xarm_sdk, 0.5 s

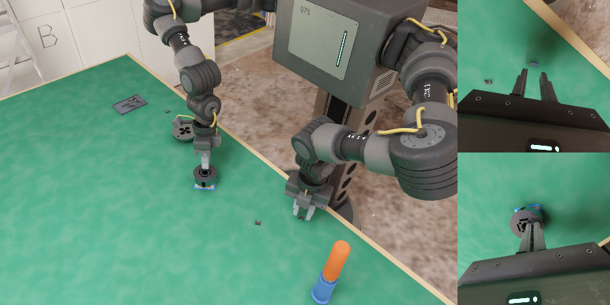R 494 -60 61, 9 9 -99, -69 -71 -13, 3. L 382 240 42, 0 0 -100, -41 91 0, 26. Base. Camera 885 548 827, -44 -56 -71, -78 62 0
right.set_servo_cartesian([493.7, -59.8, 60.9, -172.7, 0.0, -44.0])
right.set_gripper_position(24)
left.set_servo_cartesian([381.6, 239.7, 41.6, 179.8, 0.0, -155.9])
left.set_gripper_position(197)
base.move(0.0, 0.0, 0.0)

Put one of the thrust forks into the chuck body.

right.set_servo_cartesian([493.4, -59.1, 59.2, -176.8, 0.0, -44.0])
right.set_gripper_position(2)
left.set_servo_cartesian([381.4, 239.4, 41.8, 179.7, 0.0, -155.9])
